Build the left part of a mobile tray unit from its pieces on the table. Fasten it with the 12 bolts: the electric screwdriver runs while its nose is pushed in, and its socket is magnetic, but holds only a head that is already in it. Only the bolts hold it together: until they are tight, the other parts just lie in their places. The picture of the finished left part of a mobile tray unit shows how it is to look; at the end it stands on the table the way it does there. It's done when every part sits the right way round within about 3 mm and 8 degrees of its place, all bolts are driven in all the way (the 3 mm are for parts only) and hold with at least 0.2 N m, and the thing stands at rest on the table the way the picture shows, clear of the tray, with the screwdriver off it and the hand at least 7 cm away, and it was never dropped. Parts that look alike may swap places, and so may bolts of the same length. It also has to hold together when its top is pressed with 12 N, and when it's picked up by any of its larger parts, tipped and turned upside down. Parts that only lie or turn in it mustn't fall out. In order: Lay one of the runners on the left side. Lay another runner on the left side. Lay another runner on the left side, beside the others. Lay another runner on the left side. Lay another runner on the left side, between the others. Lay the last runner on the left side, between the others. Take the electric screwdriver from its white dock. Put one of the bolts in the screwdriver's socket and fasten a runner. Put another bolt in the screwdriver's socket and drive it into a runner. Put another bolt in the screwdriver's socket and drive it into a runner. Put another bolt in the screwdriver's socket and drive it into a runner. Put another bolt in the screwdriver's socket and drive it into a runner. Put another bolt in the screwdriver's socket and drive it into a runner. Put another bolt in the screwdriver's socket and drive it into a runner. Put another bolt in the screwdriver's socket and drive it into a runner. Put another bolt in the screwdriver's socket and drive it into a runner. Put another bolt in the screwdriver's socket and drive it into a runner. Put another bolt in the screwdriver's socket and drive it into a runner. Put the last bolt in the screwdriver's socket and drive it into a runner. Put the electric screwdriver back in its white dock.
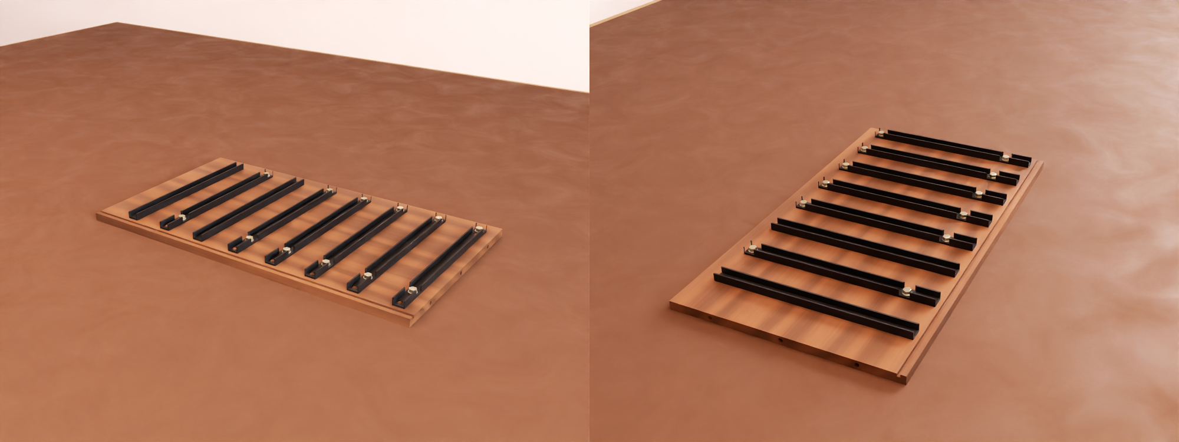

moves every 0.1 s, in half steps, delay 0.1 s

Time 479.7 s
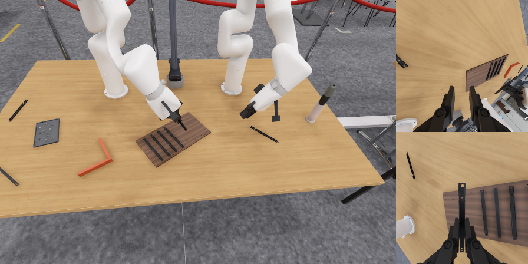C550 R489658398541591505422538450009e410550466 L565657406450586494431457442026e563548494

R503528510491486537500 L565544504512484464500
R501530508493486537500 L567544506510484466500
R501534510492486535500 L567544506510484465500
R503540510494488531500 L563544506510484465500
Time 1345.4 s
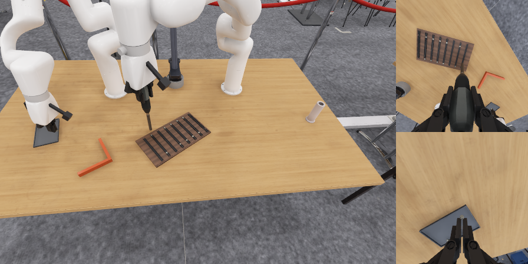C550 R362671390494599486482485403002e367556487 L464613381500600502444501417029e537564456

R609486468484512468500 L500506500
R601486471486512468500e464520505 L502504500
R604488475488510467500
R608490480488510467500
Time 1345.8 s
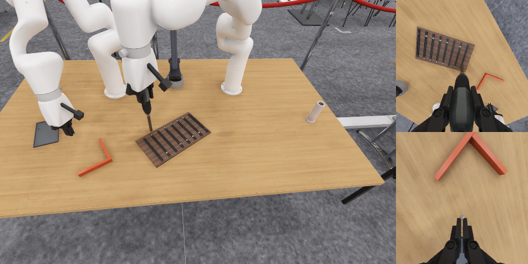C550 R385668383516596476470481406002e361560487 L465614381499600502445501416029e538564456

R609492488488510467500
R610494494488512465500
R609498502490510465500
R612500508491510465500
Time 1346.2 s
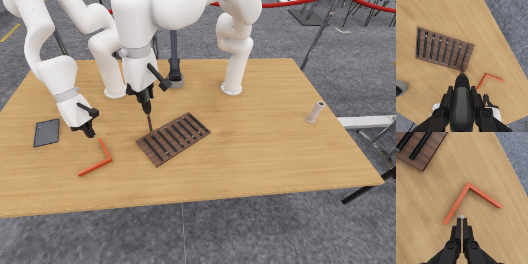C550 R408667382535587466459482411002e357561482 L464614381499600502445501416029e538564456

R611502514491510465500
R609502516492508467500
R611504520491508465500
R610504522491508465500
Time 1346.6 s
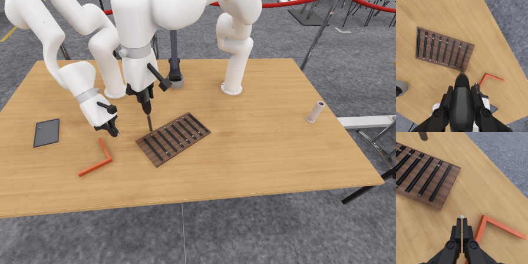C550 R432667385554574460450490414002e356562468 L464614381499600502445501416029e538564456

R602504521494508469500
R592502512495506474500
R581500502497504480500
R567498487498504488500
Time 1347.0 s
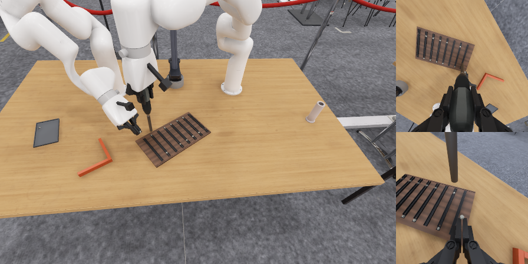C550 R451668388565561455445498417002e359568445 L464614381499600502445501416029e538564456

R554494479497502492500
R538492481
R522494485
R513494492
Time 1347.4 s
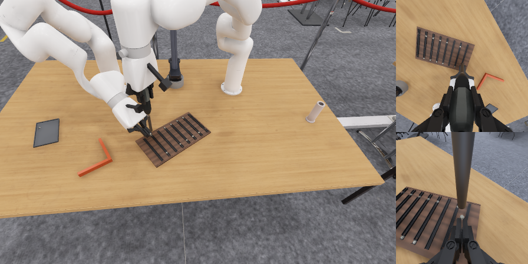C550 R460667384567558454444499417002e365570437 L464614381499600502445501416029e538564456

hold
R500498498
hold
hold
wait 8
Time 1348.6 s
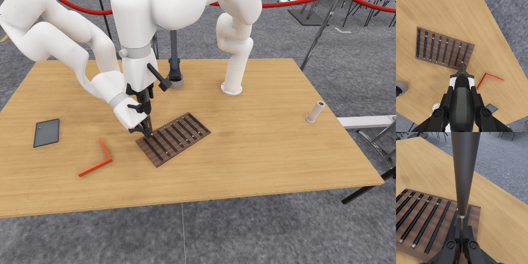C550 R461666383567558454444499417002e365570437 L464614381499600502445501416029e538564456

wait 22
L500504500
L502510500500502500500
L504516501
L504514501500504500500
L500510502
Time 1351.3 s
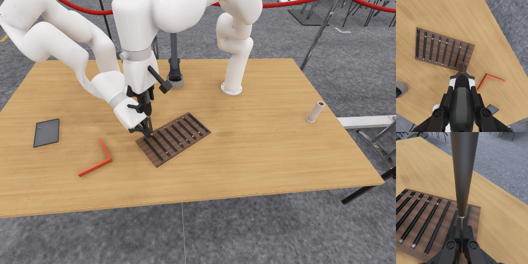C550 R461666383567558454444499417002e365570437 L465617381500600502444501417029e538563457

R500498500 L500508500
L500506500
L500506500
L500502500500494500500
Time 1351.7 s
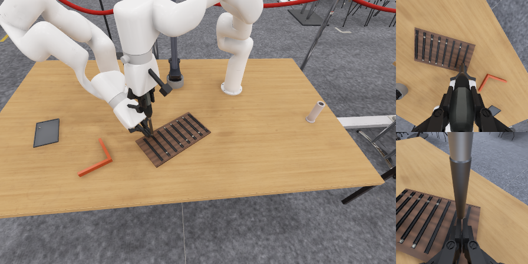C550 R461666383567558454444499417002e365570437 L465619381500600502443501418029e539563457

L500502500500488500500
L500502500500484500500
L500502500500482500500
L500502500500484500500
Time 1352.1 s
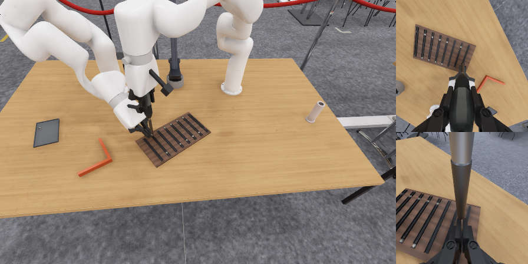C550 R461666383567558454444499417002e365570437 L465619381499600502451501413029e539563457

L500502500500486500500
hold
L500504500498496500500
hold
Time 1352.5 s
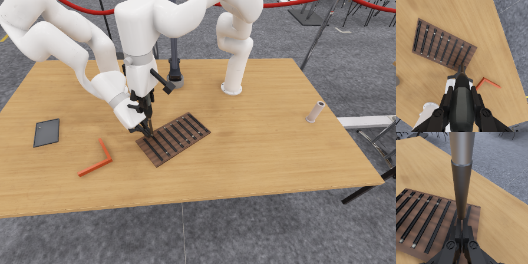C550 R461666383567559454444499417002e365570437 L465619381499600502458501409029e539563458

hold
hold
hold
hold
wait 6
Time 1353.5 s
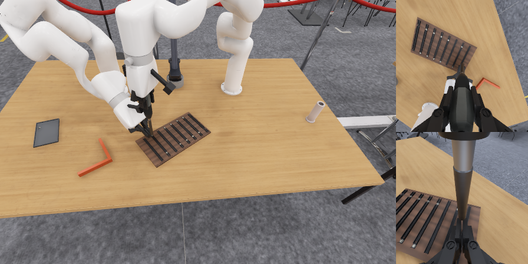C550 R461666383567558454444499417002e365570437 L465620381499600501459500409029e539563458

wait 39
R500500500500500500503
hold
hold
R496502502 L502498500
R495502505 L506496499
